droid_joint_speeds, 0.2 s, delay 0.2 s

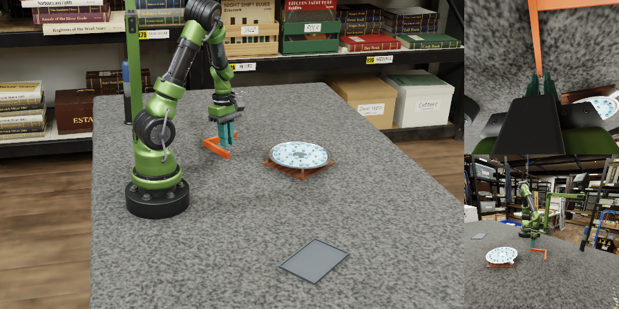R joints -16 25 38 122 -44 52 -61, 238 244 815, 6 -9 -99, 85 52 0, 13. Camera -90 -1337 1534, 19 88 -43, 98 -21 1

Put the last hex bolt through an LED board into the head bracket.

[-0.37, 0.28, -0.32, -0.44, -0.07, 0.68, 0.78, 0.86]
